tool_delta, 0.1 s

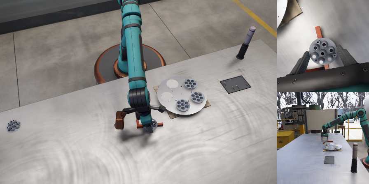R 56 1019 616, 24 97 2, 10 0 -100, 75. Base. Camera 1046, 0 78 63, 100 0 0

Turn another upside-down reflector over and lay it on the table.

R498501502500519500497 B500500500
